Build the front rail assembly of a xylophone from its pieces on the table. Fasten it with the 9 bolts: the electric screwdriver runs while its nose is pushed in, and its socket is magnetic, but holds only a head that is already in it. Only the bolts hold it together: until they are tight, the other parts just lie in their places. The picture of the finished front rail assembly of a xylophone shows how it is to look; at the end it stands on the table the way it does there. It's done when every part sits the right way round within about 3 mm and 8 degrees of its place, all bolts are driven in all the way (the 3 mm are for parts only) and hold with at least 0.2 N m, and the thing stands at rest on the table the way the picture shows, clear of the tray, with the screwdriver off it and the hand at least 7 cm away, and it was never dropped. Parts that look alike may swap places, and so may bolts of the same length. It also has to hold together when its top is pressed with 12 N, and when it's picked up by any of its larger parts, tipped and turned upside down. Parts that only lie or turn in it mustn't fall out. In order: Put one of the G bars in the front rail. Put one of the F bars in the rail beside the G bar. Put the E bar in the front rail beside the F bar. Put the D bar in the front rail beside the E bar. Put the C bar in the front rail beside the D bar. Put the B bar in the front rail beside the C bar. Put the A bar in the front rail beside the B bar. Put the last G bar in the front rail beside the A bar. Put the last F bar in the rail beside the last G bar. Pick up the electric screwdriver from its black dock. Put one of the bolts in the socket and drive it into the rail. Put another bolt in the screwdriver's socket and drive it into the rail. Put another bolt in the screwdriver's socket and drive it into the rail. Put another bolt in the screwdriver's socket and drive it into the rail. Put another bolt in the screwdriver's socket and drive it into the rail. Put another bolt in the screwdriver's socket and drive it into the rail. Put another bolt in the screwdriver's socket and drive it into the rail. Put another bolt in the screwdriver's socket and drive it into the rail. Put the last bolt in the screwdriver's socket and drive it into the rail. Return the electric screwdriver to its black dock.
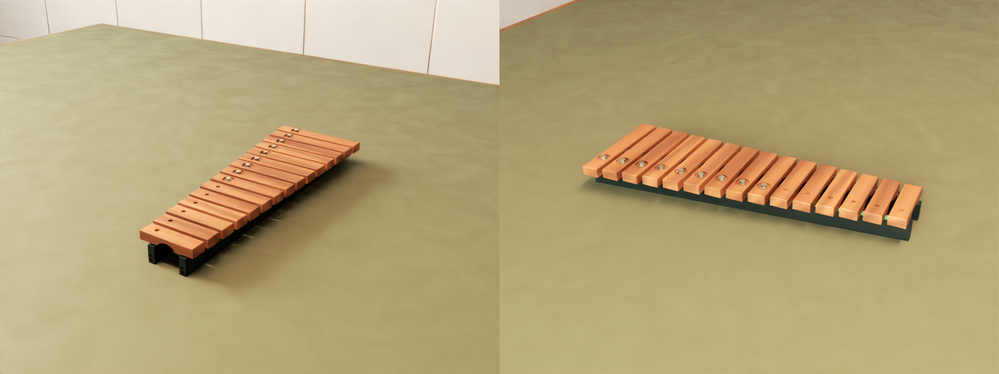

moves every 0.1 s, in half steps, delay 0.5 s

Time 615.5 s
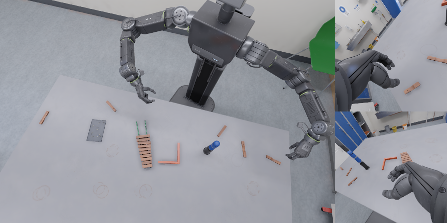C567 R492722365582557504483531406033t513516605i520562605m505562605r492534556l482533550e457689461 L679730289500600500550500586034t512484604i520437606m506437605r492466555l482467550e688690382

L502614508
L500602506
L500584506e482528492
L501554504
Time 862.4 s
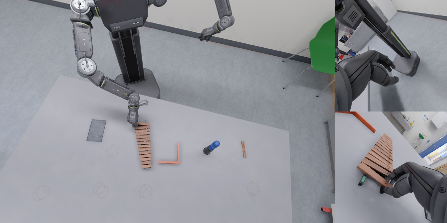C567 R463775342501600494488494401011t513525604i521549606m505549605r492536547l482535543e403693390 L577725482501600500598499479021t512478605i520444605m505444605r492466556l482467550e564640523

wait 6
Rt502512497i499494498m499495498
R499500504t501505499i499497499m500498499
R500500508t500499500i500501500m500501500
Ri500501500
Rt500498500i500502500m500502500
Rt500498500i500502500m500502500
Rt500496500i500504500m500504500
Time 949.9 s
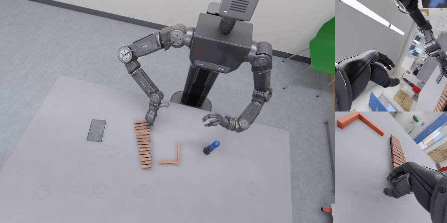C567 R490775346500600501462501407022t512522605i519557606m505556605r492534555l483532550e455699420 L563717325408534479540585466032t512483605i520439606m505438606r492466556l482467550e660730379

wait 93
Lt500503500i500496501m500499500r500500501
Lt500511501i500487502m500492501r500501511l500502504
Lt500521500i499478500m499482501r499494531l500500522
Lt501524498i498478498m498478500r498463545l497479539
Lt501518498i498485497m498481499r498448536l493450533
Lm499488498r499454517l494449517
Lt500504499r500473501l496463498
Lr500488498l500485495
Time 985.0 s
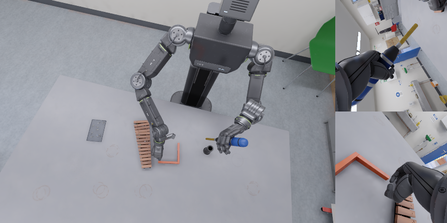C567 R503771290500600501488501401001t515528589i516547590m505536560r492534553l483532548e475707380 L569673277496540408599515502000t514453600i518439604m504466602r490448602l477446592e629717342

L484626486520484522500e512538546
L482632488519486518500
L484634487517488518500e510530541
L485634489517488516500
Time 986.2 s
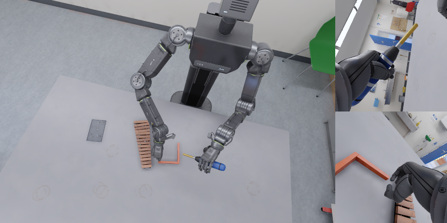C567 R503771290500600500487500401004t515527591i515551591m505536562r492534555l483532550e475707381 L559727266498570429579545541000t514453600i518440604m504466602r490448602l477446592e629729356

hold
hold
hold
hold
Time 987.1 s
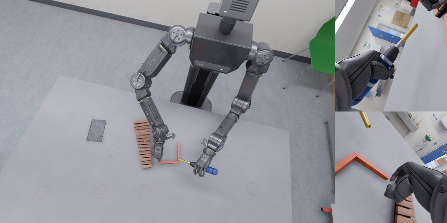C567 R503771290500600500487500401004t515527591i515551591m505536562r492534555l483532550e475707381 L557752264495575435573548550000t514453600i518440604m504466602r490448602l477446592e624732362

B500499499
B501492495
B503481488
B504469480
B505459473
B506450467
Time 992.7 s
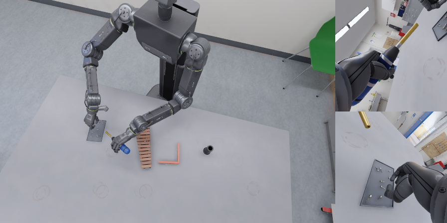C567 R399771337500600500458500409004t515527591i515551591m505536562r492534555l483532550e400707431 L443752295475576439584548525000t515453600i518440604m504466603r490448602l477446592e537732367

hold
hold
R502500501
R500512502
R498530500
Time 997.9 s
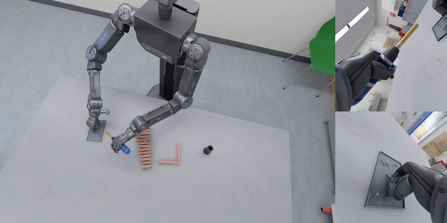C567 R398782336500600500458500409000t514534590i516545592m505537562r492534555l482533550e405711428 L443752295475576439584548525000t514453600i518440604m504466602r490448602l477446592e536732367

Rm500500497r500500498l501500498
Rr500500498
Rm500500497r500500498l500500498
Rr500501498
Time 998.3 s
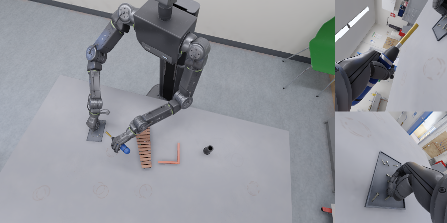C567 R398783336500600500458500409000t515533590i516545591m505537560r492534554l482533549e405711428 L443752295475576439584548525000t514453600i518440604m504466602r490448602l477446592e536732367

Rl500501499
Rl500501499
Rr499501499
hold
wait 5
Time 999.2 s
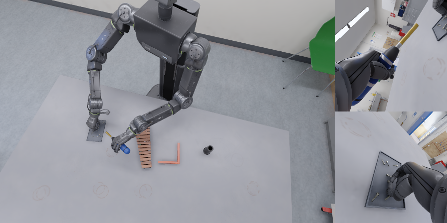C567 R398783336500600500458500409000t515533590i516545591m506537555r492535549l482534545e405711428 L443752295475575439584548525000t514453600i518440604m504466602r490448602l477446592e536732367

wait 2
R503502503500500498500
R501500504496500491500
R499498504492500484500
R499496504490500478500
R499494504490500476500
R499492504487500474500
R497488505487500472500 L499494504498500500500
R497484505486500470500 L491486513494500500500
R495478505486500469500 L479478524487498499500
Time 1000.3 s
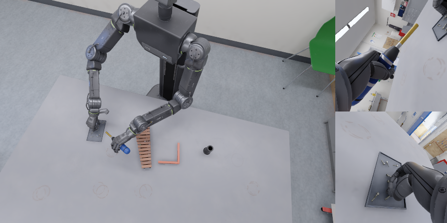C567 R398783336504600498458500409000t515534590i516545591m506537555r491536549l482534545e405711429 L443752295475576439584548525000t514453600i518440604m504466602r490448602l477446592e536732367

R497470505485502465500 L471472530483498498500
R497464505486504462500 L471472530483498498500
R503458503490508461500 L481480521
R507454502494512460500
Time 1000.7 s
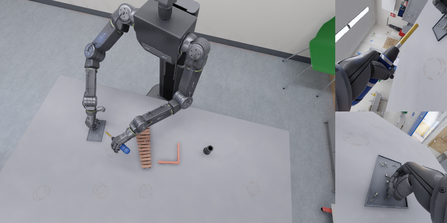C567 R398782337522597491458501409000t515534590i516545591m506537555r491536549l482534545e403710432 L442752295475575439584548525000t514453600i518440604m504466602r490448602l477446592e536732367

R511446501500516461500 L501494504498500500500
R511446503505518464500
R513450503507518469500e484480508
R509460504506514476500
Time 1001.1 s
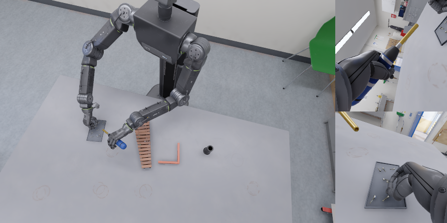C567 R398777337541590482457502410000t515534590i516544591m506537555r491536549l482534545e400708434 L437748300476569432585549521000t514453600i518440604m504466602r490448602l477446592e532733373

R507474504
hold
hold
hold
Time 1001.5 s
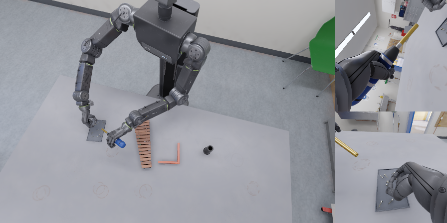C567 R400768337558578478450513414000t515534590i516544591m506537555r491536549l482534545e398707437 L437747300477568431584550520000t514453600i518440604m504466602r490448602l477446592e531733374

R504498501500500500500t500503499
hold
hold
hold
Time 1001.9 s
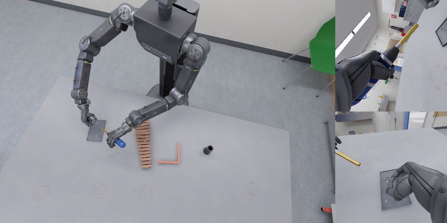C567 R401764337563574477447519417000t515534590i516544591m506537555r491536549l482534545e396705438 L437747300476568431584550520000t514453600i518440604m504466602r490448602l477446592e531733374

hold
hold
hold
hold
hold
hold
hold
hold
hold
hold
hold
hold
Lm500505497
hold
hold
Lm500504498
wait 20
Rt499503498
hold
hold
hold
hold
hold
hold
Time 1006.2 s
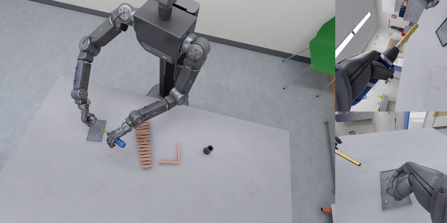C567 R401764337564574477447519417000t515534590i516545591m506537555r491536549l482534545e396705438 L437747300476568431584550520000t514453600i518440604m504466602r490448602l477446592e531733374

Rt501503499 L496502507502500501500
L484514517503500503500
L472526528505500505500
L464534536505500505500e469498523
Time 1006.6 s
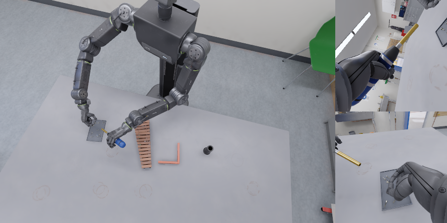C567 R401764337564574477447519417000t514534590i516545591m506537555r491536549l482534545e396705438 L437747300476568431584550520000t514453600i518440604m504466602r490448602l477446592e531733374

L461534541505500505500e470496518
L460530539505500505500e470494514
L465524534505500505500e472494511
L473516525
L482510519e484494502
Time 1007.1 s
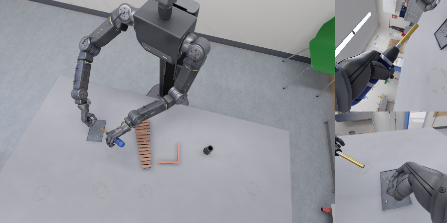C567 R401764337563574477447519417000t514534590i516545591m506537555r491536549l482534545e396705438 L434749302475569432584551521000t514453600i518440604m504466602r490448602l477446592e528733377

hold
Le499496490
R502496501
hold
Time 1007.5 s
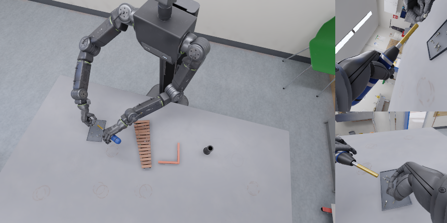C567 R401764337564574477447519417000t514534590i516545591m506537555r491536549l482534545e396705438 L427755308473570434582552523000t514453600i518440604m504466602r490448602l477446592e523733380

hold
hold
hold
hold
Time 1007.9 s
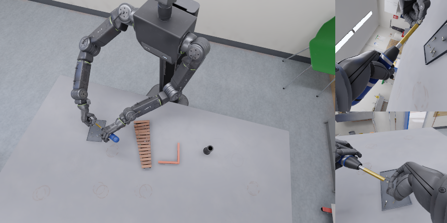C567 R401764337564574477447519417000t514534590i516545591m506537555r491536549l482534545e396705438 L425757311473570434582553523000t514453600i518440604m504466602r490448602l477446592e521732381

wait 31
Rt502502499
hold
hold
hold
Ri501497498
Rt500503498 L501498504
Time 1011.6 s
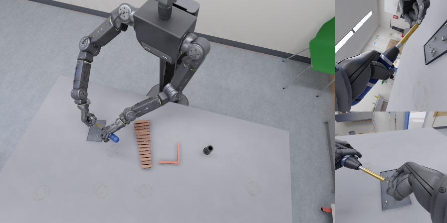C567 R401764337564574477447519417000t514534590i516545591m506537555r491536549l482534545e396704438 L425757311473570434582553523000t514453600i518440604m504466602r490448602l477446592e521732380

L497498505e496498493
L496498507
L496498507e498496490
Rt500503499
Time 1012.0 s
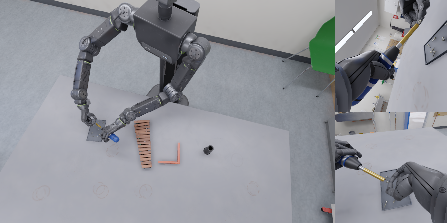C567 R401764337564574477447519417000t515534590i516545591m506537555r491536549l482534545e396704438 L425757311473570434582553523000t514453600i518440604m504466602r490448602l477446592e521732380

hold
hold
hold
hold
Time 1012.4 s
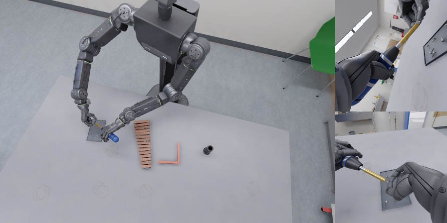C567 R401764338564574477447519417000t515534590i516545591m506537555r491536549l482534545e396705438 L424757311473570434582553523000t514453600i518440604m504466602r490448602l477446592e521732380

hold
hold
hold
hold
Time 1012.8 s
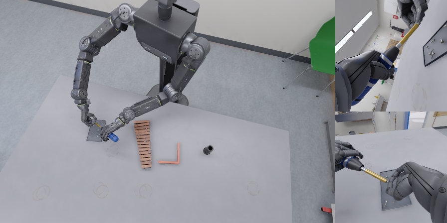C567 R401764337564574477447519417000t515534590i516545591m506537555r491536549l482534545e396704438 L423758312473570434582553523000t514453600i518440604m504466602r490448602l477446592e521732379

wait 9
Rt499503498
hold
hold
hold
hold
Rt501503499
hold
hold
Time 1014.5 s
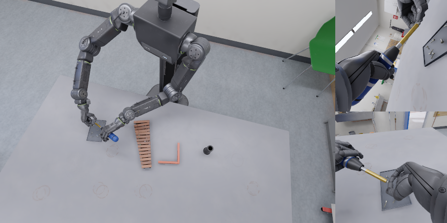C567 R401764337564574477447519417000t514534590i516545591m506537555r491536549l482534545e396705438 L423758312473570434582553523000t514453600i518440604m504466602r490448602l477446592e521732379

hold
hold
Le500498492
L501498504e501498487
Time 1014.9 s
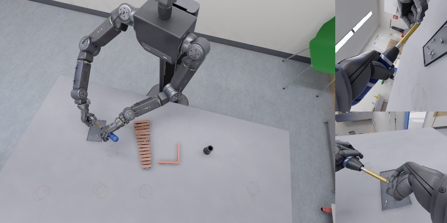C567 R401764337564574477447519417000t514534590i516545591m506537555r491536549l482534545e396705438 L423758312473570434582553523000t514453600i518440604m504466602r490448602l477446592e521732379

hold
L500500502e500496485
L500498502e500496485
L500498502e500494484
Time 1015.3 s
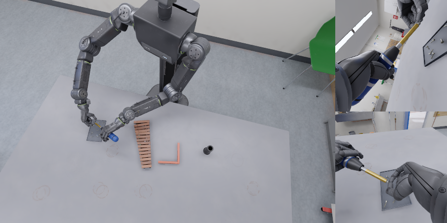C567 R401764337564574477447519417000t515534590i516545591m506537555r491536549l482534545e396705438 L423758312473570434582553523000t514453600i518440604m504466602r490448602l477446592e521732379

Le500494485
L500498502501498498500e501494481
Rt500503498 L503498503509494494500e501490471
L503500505515492488500e499486463
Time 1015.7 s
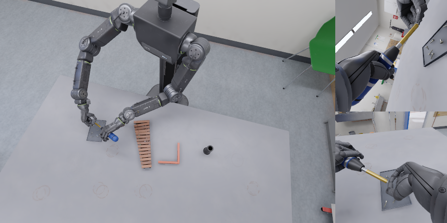C567 R401764337564574477447519417000t515534590i516545591m506537555r491536549l482534545e396705438 L423758312473570434582553523000t514453600i518440604m504466602r490448602l477446592e522732378

L505500505514494490500
hold
L501496504495504505500
L498492500485508512500e504504507
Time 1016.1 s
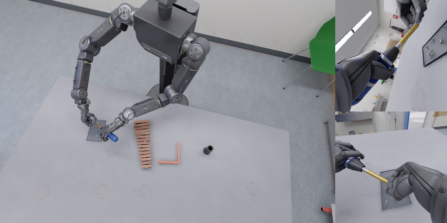C567 R401764338564574477447519417000t515534590i516545591m506537555r491536549l482534545e396704438 L423758312474571434582552524000t514453600i518440604m504466602r490448602l477446592e522731376

L496490499478512518500e504506509
L496490499475514517500e504504507
Ri500497499 L498494499e502500500
Le499496490
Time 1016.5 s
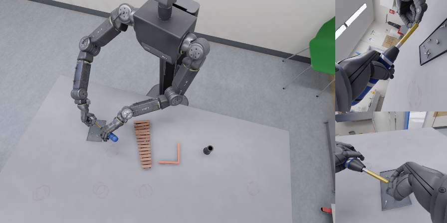C567 R401764337564574477447519417000t514534590i516545591m506537555r491536549l482534545e396705438 L423759313479576439584546530000t514453600i518440604m504466602r490448602l477446592e523730372

L502498501507496496500e500490475
L507502504516492490500
Rt501504498 L509500504516492490500
L509496502
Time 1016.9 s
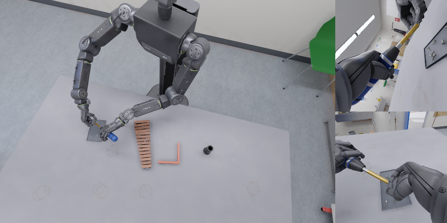C567 R401764338564574477447519417000t514534590i516545591m506537555r491536549l482534545e396705438 L422757312469566431580557517000t514453600i518441604m504466602r490448602l477446592e524731373

L510494498
L511492493
hold
hold
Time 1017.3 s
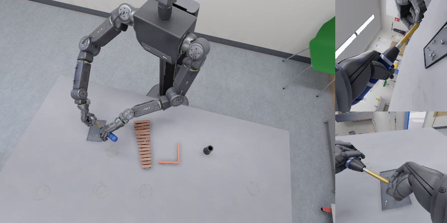C567 R401764337564574477447519417000t514534590i516545592m506537555r491536549l482534545e396705438 L422758312471569433581554521000t514453600i518441604m504466602r490448602l477446592e524730371

L504496501
hold
hold
hold
